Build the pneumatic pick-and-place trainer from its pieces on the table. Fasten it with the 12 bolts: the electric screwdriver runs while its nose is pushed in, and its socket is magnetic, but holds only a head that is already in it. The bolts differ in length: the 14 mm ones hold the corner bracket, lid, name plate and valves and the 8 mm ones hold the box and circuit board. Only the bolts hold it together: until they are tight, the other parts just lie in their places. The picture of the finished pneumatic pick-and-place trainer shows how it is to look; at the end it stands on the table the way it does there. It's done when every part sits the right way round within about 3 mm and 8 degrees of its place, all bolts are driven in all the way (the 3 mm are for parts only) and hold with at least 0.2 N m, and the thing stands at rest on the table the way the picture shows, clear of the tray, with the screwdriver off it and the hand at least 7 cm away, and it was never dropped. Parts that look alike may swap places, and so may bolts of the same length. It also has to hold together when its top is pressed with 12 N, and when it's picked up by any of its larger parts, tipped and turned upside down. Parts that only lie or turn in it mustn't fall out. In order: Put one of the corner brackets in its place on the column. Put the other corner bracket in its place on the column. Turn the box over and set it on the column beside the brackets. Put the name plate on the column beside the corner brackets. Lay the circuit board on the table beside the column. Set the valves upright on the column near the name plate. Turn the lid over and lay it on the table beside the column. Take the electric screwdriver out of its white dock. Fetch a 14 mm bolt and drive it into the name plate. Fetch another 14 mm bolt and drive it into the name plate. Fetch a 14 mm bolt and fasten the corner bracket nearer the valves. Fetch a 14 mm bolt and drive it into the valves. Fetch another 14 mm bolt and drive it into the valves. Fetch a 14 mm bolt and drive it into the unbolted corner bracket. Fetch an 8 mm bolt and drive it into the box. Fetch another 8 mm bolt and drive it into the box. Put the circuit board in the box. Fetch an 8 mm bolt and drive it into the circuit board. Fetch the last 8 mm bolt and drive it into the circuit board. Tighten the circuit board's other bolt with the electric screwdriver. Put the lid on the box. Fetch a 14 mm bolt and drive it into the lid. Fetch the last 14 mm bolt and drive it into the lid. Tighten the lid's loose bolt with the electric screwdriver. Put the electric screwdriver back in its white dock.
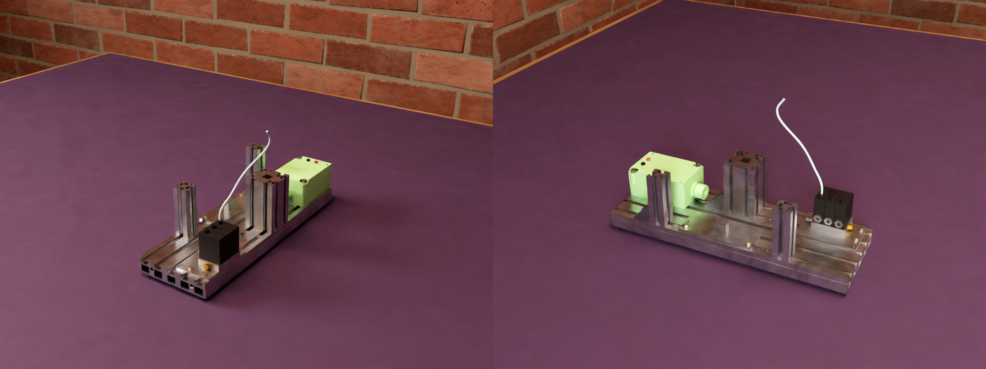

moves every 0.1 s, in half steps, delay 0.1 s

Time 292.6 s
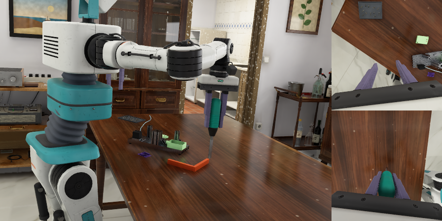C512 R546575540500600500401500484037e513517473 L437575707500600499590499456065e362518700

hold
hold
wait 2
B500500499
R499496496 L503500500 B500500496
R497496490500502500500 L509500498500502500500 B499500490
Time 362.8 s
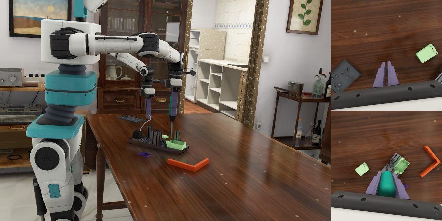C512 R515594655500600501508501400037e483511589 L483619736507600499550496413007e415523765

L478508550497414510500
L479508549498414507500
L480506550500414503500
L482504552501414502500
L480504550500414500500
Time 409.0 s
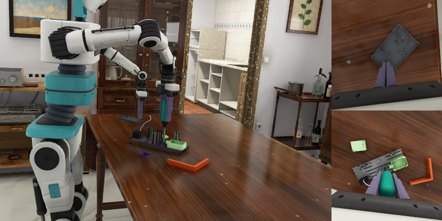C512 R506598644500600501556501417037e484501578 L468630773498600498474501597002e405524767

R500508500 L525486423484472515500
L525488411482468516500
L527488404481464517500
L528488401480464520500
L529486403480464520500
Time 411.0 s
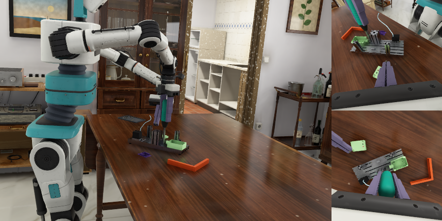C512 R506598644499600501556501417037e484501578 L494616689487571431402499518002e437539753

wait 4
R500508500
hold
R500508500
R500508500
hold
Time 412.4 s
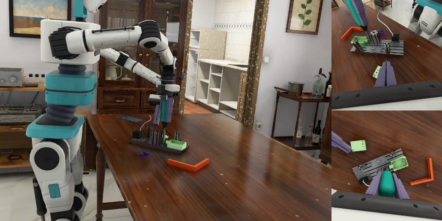C512 R506599644499600501556501417037e484501578 L494616689487571431402499518002e437539754

R499508498
hold
R500508500
hold
hold
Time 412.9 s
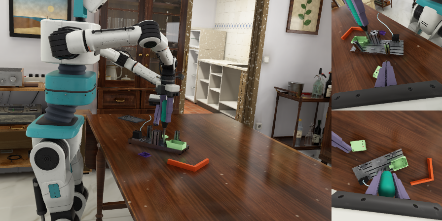C512 R506599644499600501556501417037e484502578 L494616689487571431402499518002e437539754

hold
hold
R500508500
hold
hold
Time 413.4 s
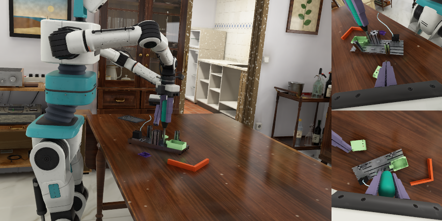C512 R506599644499600501556501417037e484502579 L494616689487571431402499518002e437539754

hold
R500508500
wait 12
R500510500
R500512500
R500512500
hold
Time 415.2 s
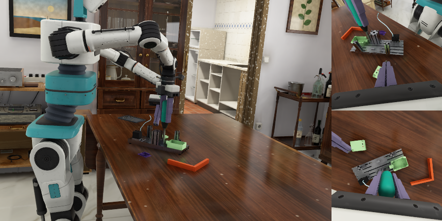C512 R506599644499600501556501417037e484502579 L494616689487571431402499518002e437539754

hold
hold
hold
hold
hold
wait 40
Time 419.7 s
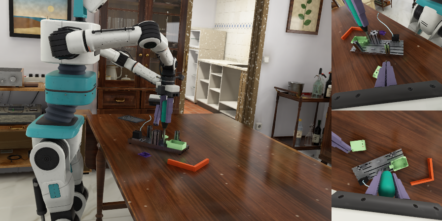C512 R506599644499600501556501417037e484502579 L494616689487571431402499518002e437539754

hold
hold
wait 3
R500504500
R500488500
R497472502503504500500e497478492
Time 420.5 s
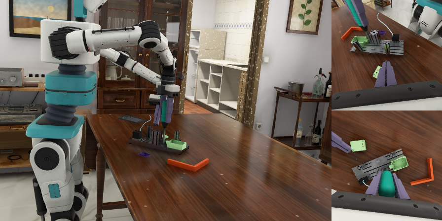C512 R506599644499600501556501417037e484502579 L494616689487571431402499518002e437539754

R493460508508508501500
R485456516515518504500
R476466531526530505500
R464478542533538507500
R465482544537542509500
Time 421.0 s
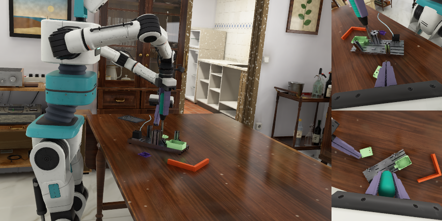C512 R502590649499599516541515410037e483496572 L494616689487571431402499518002e437539754

R465482544540544510500e496490455
R469480541540544510500
R471480542536544508500
R473482538533540507500
R475488537529534508500e496488498
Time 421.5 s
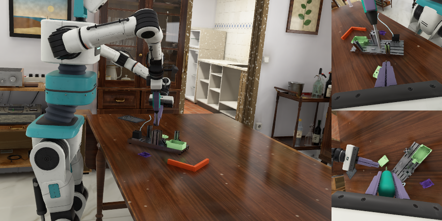C512 R493585662507585552497552415037e481491562 L494616689487571431402499518002e437539754

R482504536522524506500e505518504
R490516533514514505500 Le503494500
R497518522507506502500
R502514513
hold
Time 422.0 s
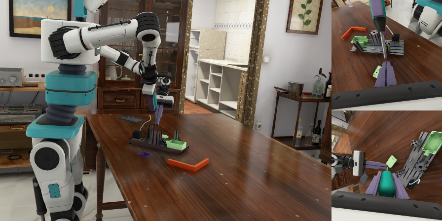C512 R491588669511579560485561422037e483495564 L494616689487571431402499518002e437538754

L500498500
hold
hold
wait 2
Re502512493
Re507540480
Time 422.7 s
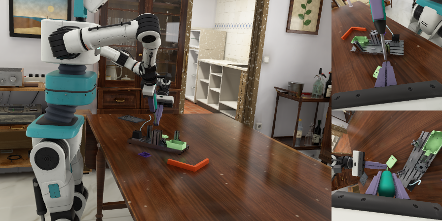C512 R491589669511579560485561422037e483496565 L494616689487571431402499518002e437538754

Re510564470
R500498500e507576467
Re504578472
Re499576476
Re495576481 Le502500499
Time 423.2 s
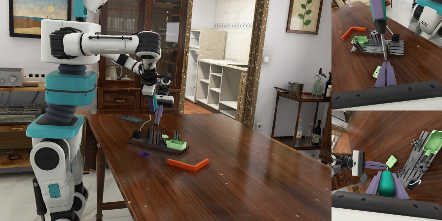C512 R491589669511580560485561422037e485513558 L494616689487571431402499518002e437538754

Re491578484
Re487576490
Re485578494
Re488552497
R500498500
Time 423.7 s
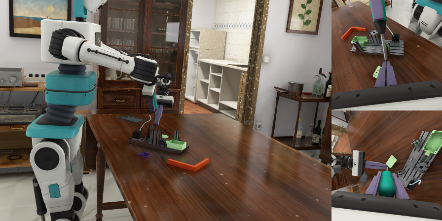C512 R491589669511579560485561422037e482534554 L494616689487571431402499518002e437538754

hold
hold
hold
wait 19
R502500499
R503500500
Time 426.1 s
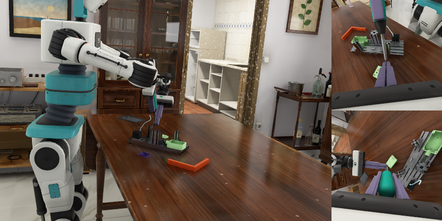C512 R491589669511579560485561422037e481536554 L494616689487571431402499518002e437538754

R501500502
R500500503
R501502502
R501502502
R501500502
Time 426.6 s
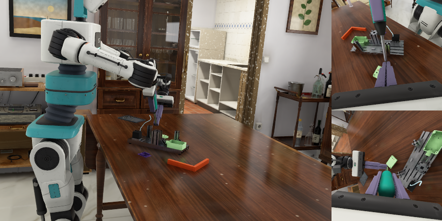C512 R491590670511579560485561422037e481537555 L494616689487571431402499518002e437538754

R500500503
R500500503500498497500
R497502502499494496500
R500500503500490493500
R501498502499486488500
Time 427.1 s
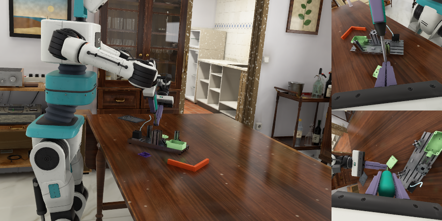C512 R491590670511579560489561421037e482536555 L494616690487571431402499518002e437538754

R503500500498482487500
R503502500496480485500
R502502499497476482500
R499502498496472478500
R497502500496468475500
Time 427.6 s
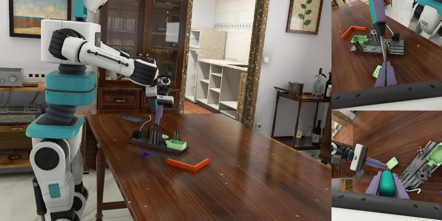C512 R492590670511579560514559420037e482534555 L494616690487572431402499518002e437538754

R500502503495464474500
R500502503494462472500
R500502503495462471500
R500502503494460469500
R501502502494460469500
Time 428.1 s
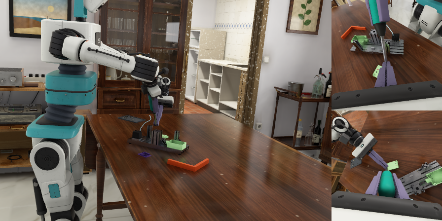C512 R491591670511579560550548428037e483531555 L494616690487572432402499518002e437538754

R501502502494460469500
R501502502494464472500
R501502502497478482500
hold
hold
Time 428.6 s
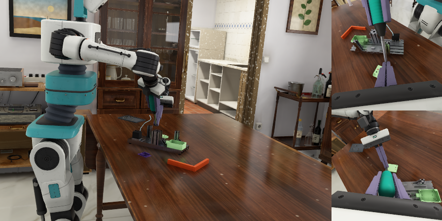C512 R492591670510579560580529448037e484526556 L494616690487572432402499517002e437538754

hold
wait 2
R498500501
R498498501500504503500
R497498500502508506500
R499500498503514510500
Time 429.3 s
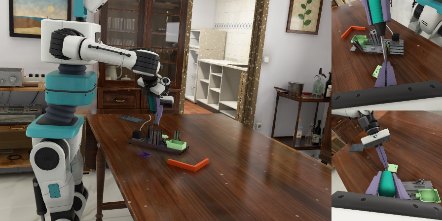C512 R491590670510579560580529447037e484526556 L494616690487572432402499518002e437538754

R502502499502516513500
R503500500501518514500
R502498503502522516500
R501498504505528519500
R501498504505532524500
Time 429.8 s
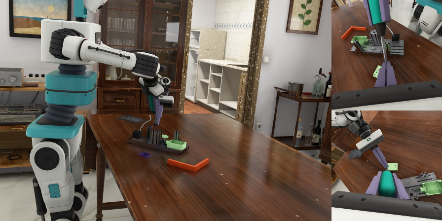C512 R492590670510580560565540435037e483528555 L495616690487571431402499518002e437538754

R501500502507536525500
R501502502508538527500
R501504502506540528500
R501502502505542529500
R500502503506542531500
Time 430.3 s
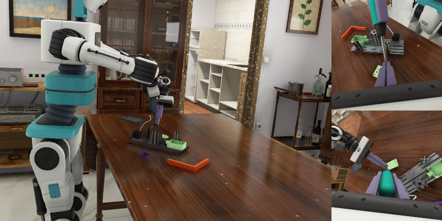C512 R491591670511579560527556421037e482533555 L495616690487572431402499518002e437538754

R501502502506542531500
R501500502506542531500
R501500502505538526500
R501500502504522515500
hold
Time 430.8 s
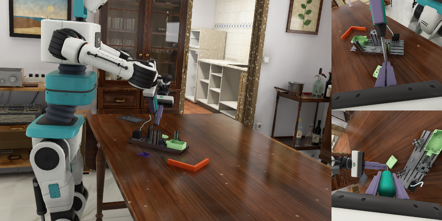C512 R491591671511580560482561423037e481538556 L495616690487572431402499518002e437538754

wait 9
L499500498500500500514
R500500500 L498500497500500500508
hold
hold
hold
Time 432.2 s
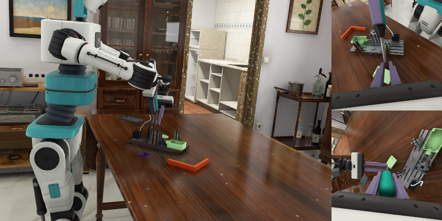C512 R492591670511580560481561423037e481538556 L494616689487572432402499518016e437538754

hold
R500496500 L501496502
R498488494 L503490510
R498472487 L501484524501496502500
R499450483 L490486543506490505500
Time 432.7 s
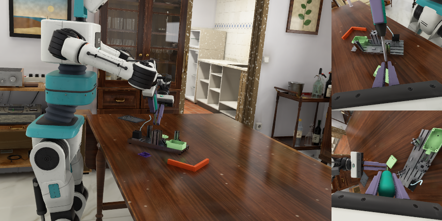C512 R491589670511579560481561423037e481538555 L495615691487572431402499517009e437537754

R505436484496498501500 L479492559513480510500
R513434488491496502500 L467504575521470517500
R529442485486494501500 L459510589526464521500
R550454477474490499500 L454514595527460522500
R569464465464484499500 L451514598527458522500
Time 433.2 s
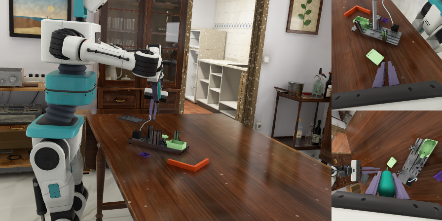C512 R498573664508586550485550415037e484524557 L486615713494583444403483486009e422529763

R581472461457482500500 L449512599528456524500
R587482459456480501500 L449510599530456523500
R587492459456480501500 L448512597530458523500
R578504461459484499500 L448512597528458524500
R561522468468488497500 L448510597528458524500
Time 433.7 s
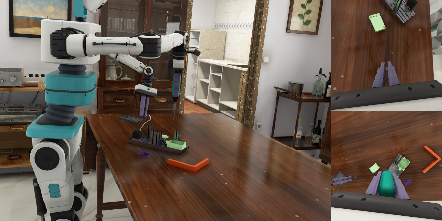C512 R518569654499599516501516401037e485512575 L473618737494593464420474446009e410524766

R543542477478490497500 L447510598528458524500
R526562485488494497500 L445510597528458524500
R512576493 L447510596530458523500
R505578496499500498500 L447510598531458524500
R502566499499500498500 L445510597528458524500
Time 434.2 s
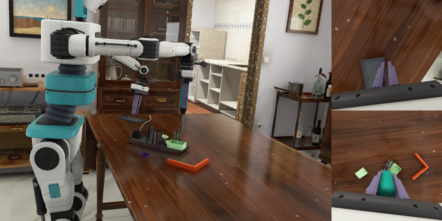C512 R526584650500600502507502400037e483515587 L459621764483597485455479413009e404521767

R500546500 L446510594528460524500
R500524500 L449508584529462521500
R499508498 L458506570523468517500
L467504555518476514500
L478502537512484509500
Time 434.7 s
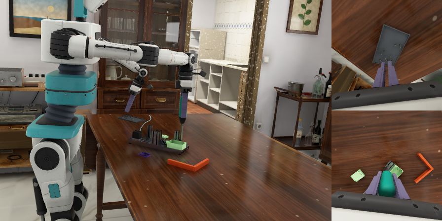C512 R526594650501600501507501400037e483521588 L446623786467594499491496400009e405522767

L487500520506492505500
L496500508504498502500
hold
L500500500
hold
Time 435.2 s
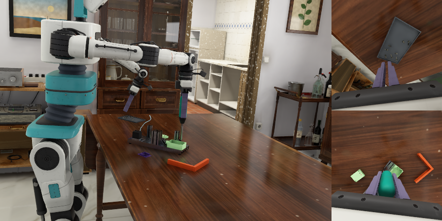C512 R526594650501600501507501400037e483521588 L443623790464593502497500400009e406523767

hold
hold
hold
hold
hold
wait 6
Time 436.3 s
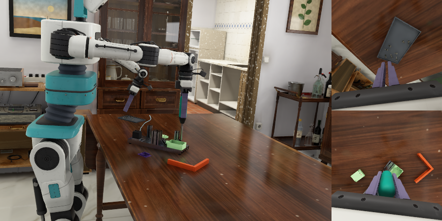C512 R526594650501600501507501400037e483521588 L443623790464593502497500400009e406523767

hold
hold
hold
hold
hold
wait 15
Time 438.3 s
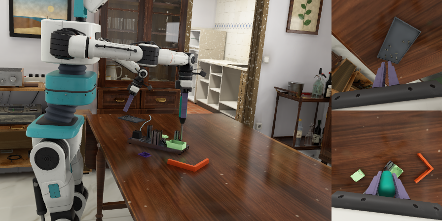C512 R526594650501600501507501400037e483521588 L443623790464593502497500400009e406523767

hold
hold
hold
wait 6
R500500500
R500504500
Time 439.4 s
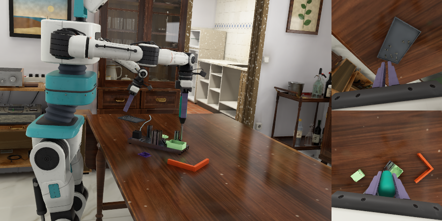C512 R526594650501600501507501400037e483521588 L443623790464593502497500400009e406523767

R499508498 L500502500
R499508498 L500510500
R500508500 L500520500
R500506500 L503532500
R500504500 L503538500
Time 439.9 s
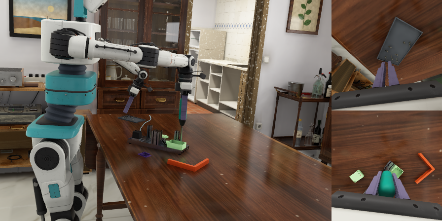C512 R526596650501600501507501400037e483522588 L443626791464593502497500400009e407524766

R500498500 L501530502
R500494500 L501518502
L500508500
hold
hold
hold
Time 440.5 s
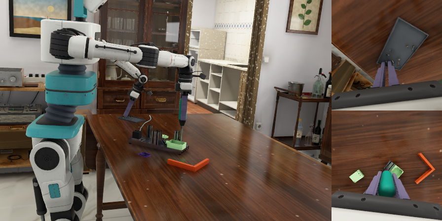C512 R526596650501600501507501400037e483522588 L444632791464593502497501400009e411527766

L500504500500500500503
L500504500499500498503
L500504500499500498503
L500504500500500500503
L500504500500500500503
R501496502 L501504502500500500495
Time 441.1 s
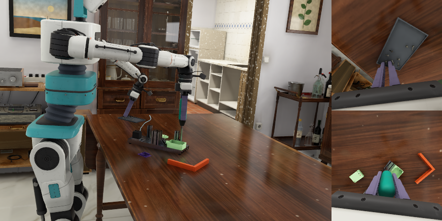C512 R526596649501600501507501400037e483522588 L444632790464593502497501400012e411527766

hold
hold
hold
hold
R500498500 L499504498499500498495
hold
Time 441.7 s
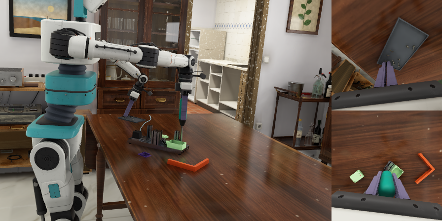C512 R526596650501600501507501400037e483522588 L444632791464593502497501400004e411527766

hold
hold
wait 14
L499502498
R498504501 L502498499
R498510501 L504492499
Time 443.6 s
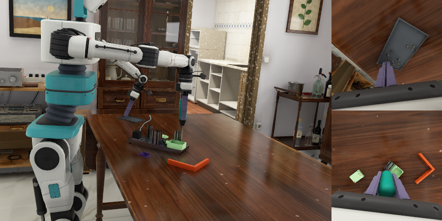C512 R526596650501600501507501400037e483522588 L444632791464593502497501400002e411527766

R500512500 L513490498
R499512498 L522494499
L520504500
L510510500501500502515
R498508501 L503508500501500502506
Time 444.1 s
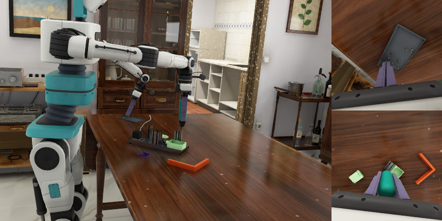C512 R526598650501600501507501400037e483523588 L448631790464593501497500400002e413528765

R497508502 L501504502499500498500
L501504502499500488500
R493508500 L501506502499500476500
R494508499 L501506502499500468500
L503506500499500468500
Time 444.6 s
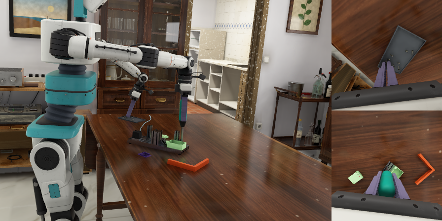C512 R527598649503600501507500400037e483523587 L448632791476597501497500400005e405524767

R497508502 L504506502499500468500
R497508502 L504506499497502470495
R498510504 L503506500498502481500
hold
R496508505
